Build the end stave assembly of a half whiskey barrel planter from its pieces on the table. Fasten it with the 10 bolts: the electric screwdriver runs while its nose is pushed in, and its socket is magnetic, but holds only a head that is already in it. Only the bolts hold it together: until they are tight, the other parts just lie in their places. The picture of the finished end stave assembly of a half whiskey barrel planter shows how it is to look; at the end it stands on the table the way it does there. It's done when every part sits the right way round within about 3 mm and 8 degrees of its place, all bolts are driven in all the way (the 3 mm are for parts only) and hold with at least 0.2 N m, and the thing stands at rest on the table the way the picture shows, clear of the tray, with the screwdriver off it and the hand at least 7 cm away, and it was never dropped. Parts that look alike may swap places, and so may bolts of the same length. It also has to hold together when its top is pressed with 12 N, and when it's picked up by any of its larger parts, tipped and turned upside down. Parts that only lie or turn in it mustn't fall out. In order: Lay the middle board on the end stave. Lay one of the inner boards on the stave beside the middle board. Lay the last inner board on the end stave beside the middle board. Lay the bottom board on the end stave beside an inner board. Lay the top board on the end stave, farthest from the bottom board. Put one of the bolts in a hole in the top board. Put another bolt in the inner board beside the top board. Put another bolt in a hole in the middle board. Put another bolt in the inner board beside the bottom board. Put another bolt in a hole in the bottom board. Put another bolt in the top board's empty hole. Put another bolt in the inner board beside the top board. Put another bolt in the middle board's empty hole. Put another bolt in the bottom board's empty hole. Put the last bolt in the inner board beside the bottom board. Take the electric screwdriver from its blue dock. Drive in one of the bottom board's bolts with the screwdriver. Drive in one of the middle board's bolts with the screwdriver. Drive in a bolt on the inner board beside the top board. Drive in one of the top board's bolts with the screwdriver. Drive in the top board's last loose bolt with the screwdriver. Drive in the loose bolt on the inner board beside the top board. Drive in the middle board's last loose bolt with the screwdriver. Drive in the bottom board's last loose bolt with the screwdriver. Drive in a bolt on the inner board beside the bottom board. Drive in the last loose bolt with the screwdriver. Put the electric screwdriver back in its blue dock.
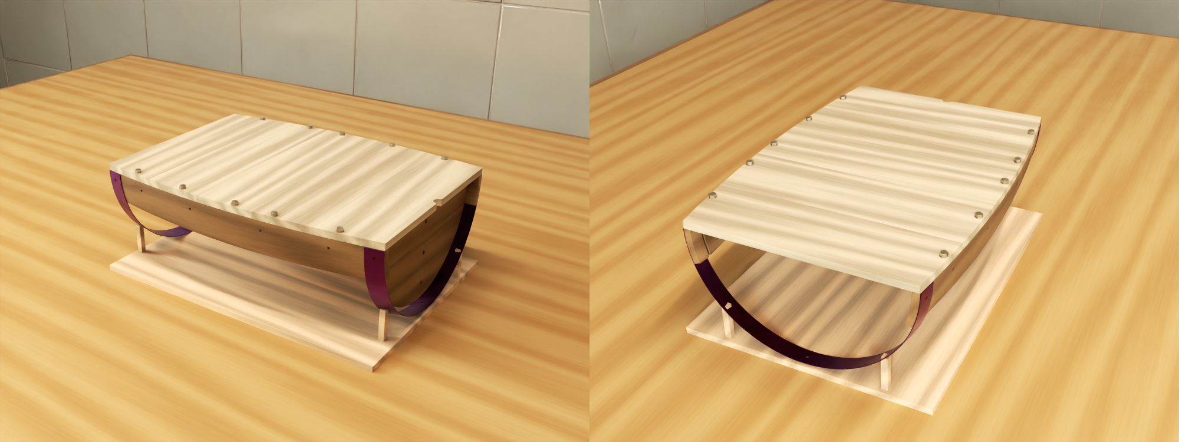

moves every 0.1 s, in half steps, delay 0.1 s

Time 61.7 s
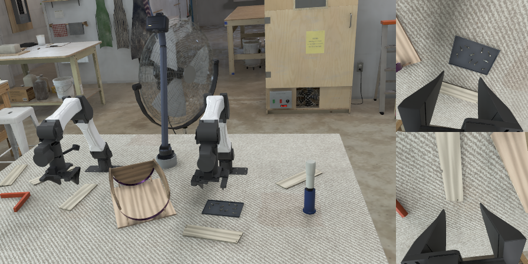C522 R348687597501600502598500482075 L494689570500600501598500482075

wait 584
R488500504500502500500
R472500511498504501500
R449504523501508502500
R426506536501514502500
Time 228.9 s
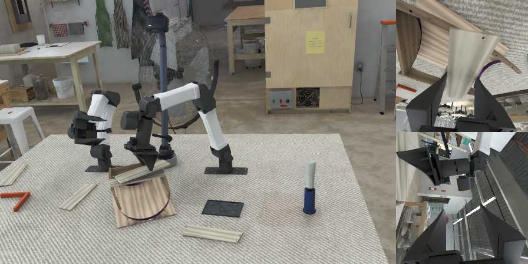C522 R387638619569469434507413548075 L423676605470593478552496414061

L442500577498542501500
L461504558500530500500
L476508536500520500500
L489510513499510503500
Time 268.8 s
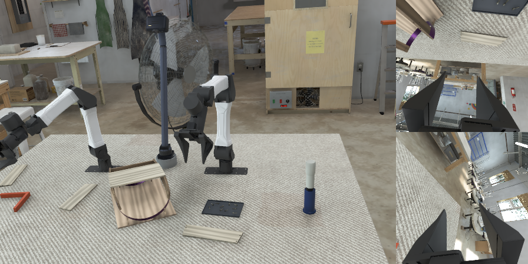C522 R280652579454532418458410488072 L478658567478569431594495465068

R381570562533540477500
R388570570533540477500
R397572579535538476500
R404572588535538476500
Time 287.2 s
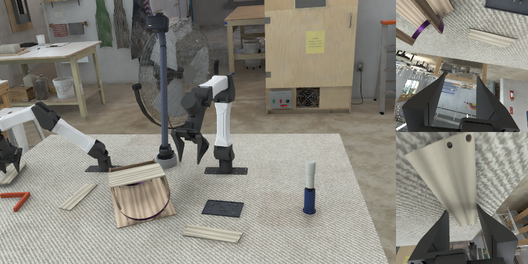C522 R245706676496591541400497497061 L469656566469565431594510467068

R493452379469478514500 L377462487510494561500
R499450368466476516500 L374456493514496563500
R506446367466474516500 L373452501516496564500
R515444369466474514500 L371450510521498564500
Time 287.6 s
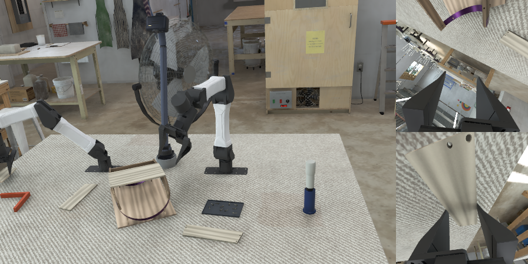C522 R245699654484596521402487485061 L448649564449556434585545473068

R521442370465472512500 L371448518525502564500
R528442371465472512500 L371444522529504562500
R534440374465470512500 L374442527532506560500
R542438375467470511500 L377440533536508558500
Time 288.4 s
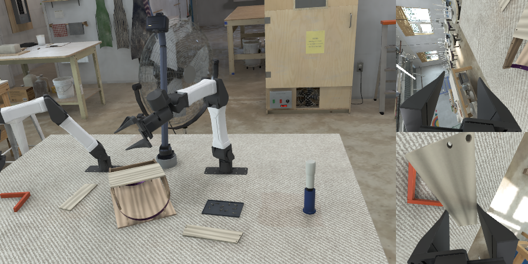C522 R257681612474593475414466462061 L407630576414530458533595501069

R573438388464464508500 L406438569550522546500
R580436391465464507500 L419444564546522539500
R587434396464464506500 L432456555540522533500
R593432402464462506500 L442468540531518524500
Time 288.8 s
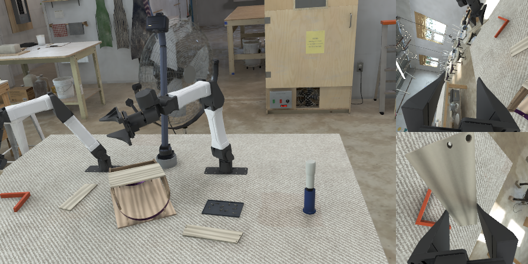C522 R270672593479586453424455453061 L393620587404517476511596526069

R600434412463462504500 L450480525522512515500
R605432421463460504500 L453488510
R611430428465460503500 L455496501506502503500
R613428436465458503500 L462500498
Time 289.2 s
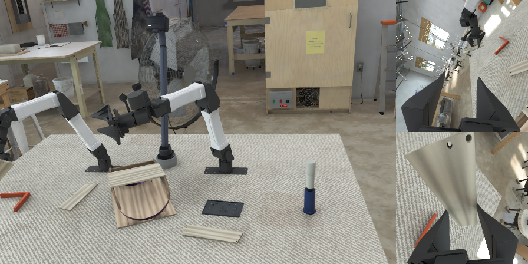C522 R287662579491574433436445447061 L385618590402513482506594535069

R617426443465458503500 L471506497
R622428452464458501500 L480504497
R628430463464458501500
R632432472466456500500 L495500498
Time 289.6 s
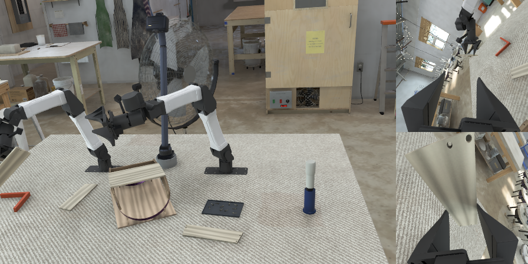C522 R307652570509560420449434445061 L381618589402513482506594535069

R637432480466454500500
R639430488466454500500
R640432499465452498500
R639434509465452498500
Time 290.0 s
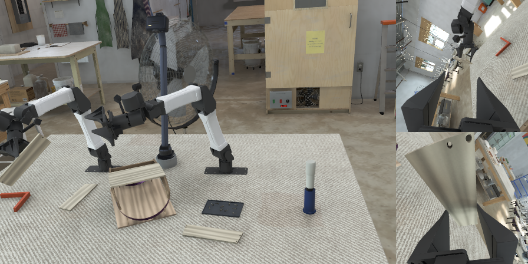C522 R330642567531545416463424446061 L381618589402513482506594535069

R638434519465452498500
R633436532467450498500
R629440544467450498500
R621446551469450497500
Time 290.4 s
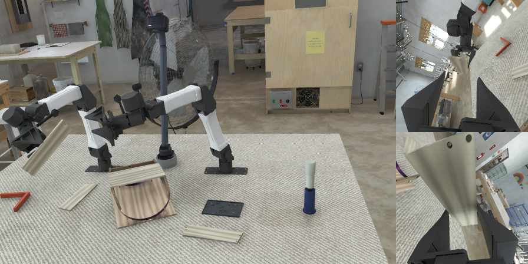C522 R353632571555529422476416452061 L381618589402513482506594535069

R611454554471452497500
R594462552474458498500
R576468548478466498500
R556476540483474498500
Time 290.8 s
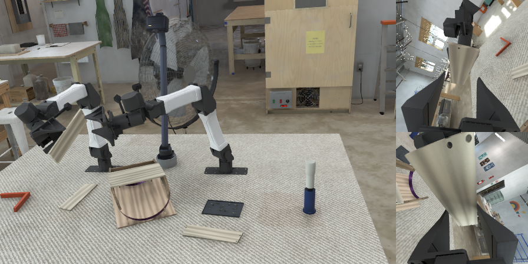C522 R369626579574517434485410460061 L381618589402513482506594535069

R538480532488482499500
R522486520491490500500
hold
hold
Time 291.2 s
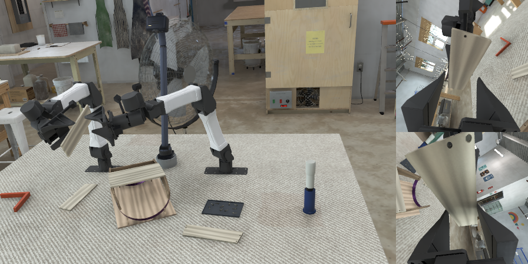C522 R374624582578514439488408463061 L381618589402513482506594535069

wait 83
L492502498
L479504495497500499500
L469504494
L468504495
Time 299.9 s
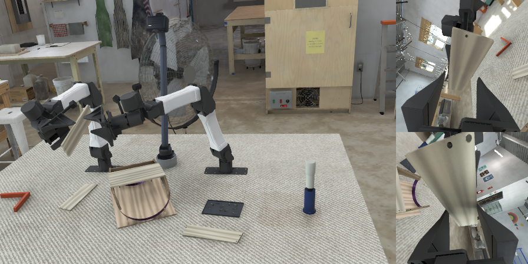C522 R374624582578514439488408463061 L378619589402513482506594534069

L473504496
L481504499
L487502498
hold
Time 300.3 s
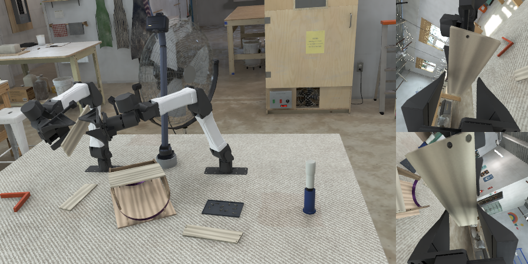C522 R374624582578514439488408463061 L375619588402513482506594534069

hold
L496504500
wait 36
L496504497
L498502496500500500495
hold
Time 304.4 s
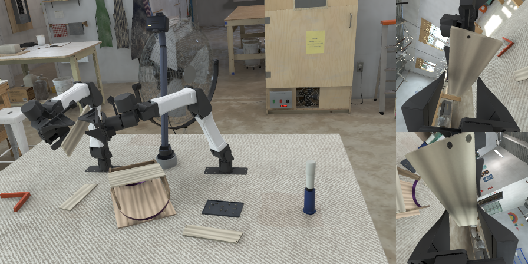C522 R374624582578514439488408463061 L375619588402513482506594534064

L496502500500500500495
hold
L497500495498500501495
hold
L496500500498500501495
hold
hold
hold
L498500496
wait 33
R505496504497498499515
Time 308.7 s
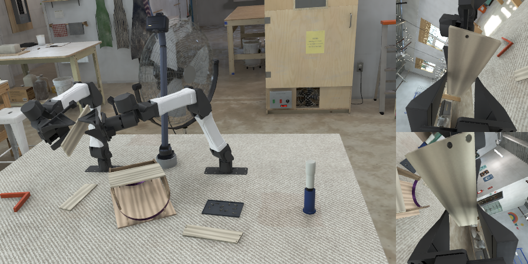C522 R374624582578514439488408463061 L375619588402513483506594534061

R502496504
R499496503500498500500
hold
hold
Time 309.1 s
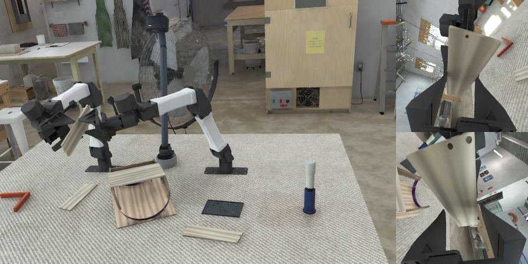C522 R373624582578514439488408463075 L375619588402513483506594534061

R503498501
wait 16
R494496506
R483494514
R468494522500500500500
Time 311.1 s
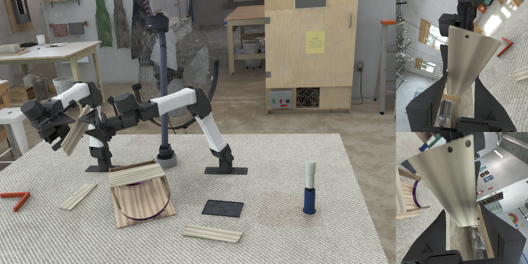C522 R373623583578514439488408463075 L375619588402513483506594534061

R454496529
R454496529502500499500
R461496525
R476494518 L501508493494498497500
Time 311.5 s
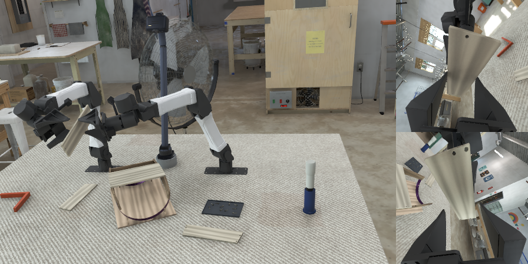C522 R366623588578515439488408462075 L375619588402513483507594534061

L504520486485498490500
L509544484472498479500
L519566481457500467500
L531588477442506456500
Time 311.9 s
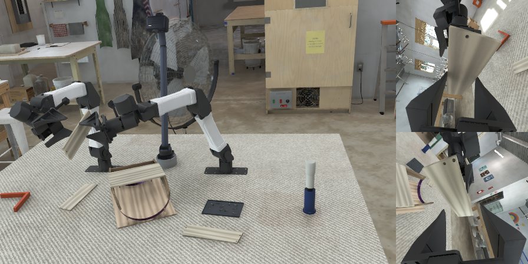C522 R364623589578515439488408462075 L377626586405522480518596521061

L543606474435512447500
L557612476432520441500
L569608481433526439500
L580602484434534438500
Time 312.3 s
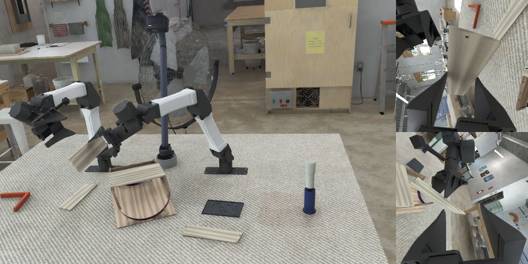C522 R364623589578515439488408462075 L386647583414545476550585482061

L586596487438540436500
L594586488442546436500
L601578489445554436500
L607570488450560436500
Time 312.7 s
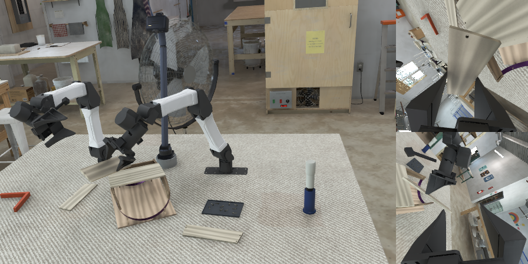C522 R364623589578515439488408462075 L402664581431569477566547442061

L611562487457566437500
L603550489464564442500
L593540495473560451500
L572526499480548463500
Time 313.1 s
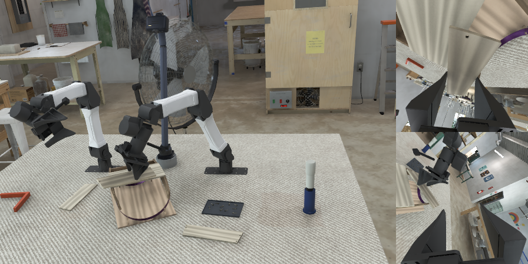C522 R364623589578515439488408462075 L420674580451586483548510413061

L551518502487536475500
L529514507492522486500
L510512510494514494500
L499512510
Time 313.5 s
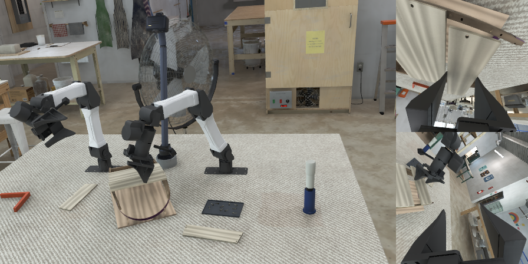C522 R364623589578515439488408462075 L426678581459590486533500405061

L494512510496502502500
L491508509
hold
hold
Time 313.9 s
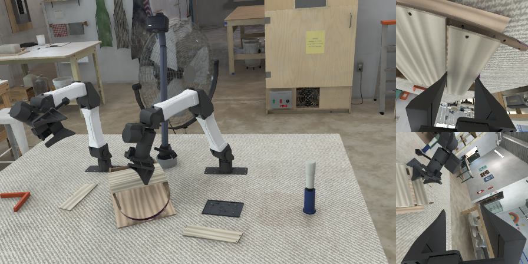C522 R364623589578515439488408462075 L426681583459590486532499405061

L497494499
hold
hold
hold
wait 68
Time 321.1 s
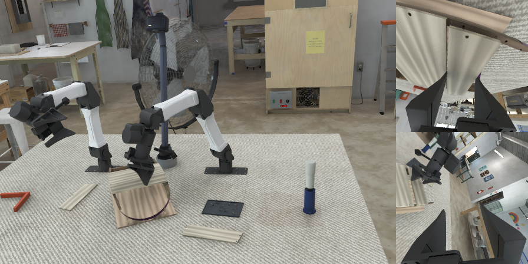C522 R364623589578515439488408462075 L426681583459590486532500405061

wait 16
L497492499
L495500503500500504500
L494506506
L493506508500502504500
L496502505
L497500504499500503500
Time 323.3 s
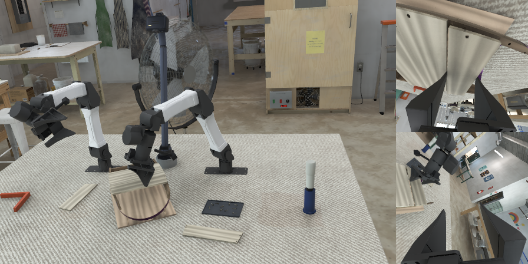C522 R364623589578515439488408462075 L425683584458590487531501405061

L498500505
L499502507500500500500
L499504510
L498502513503502501500
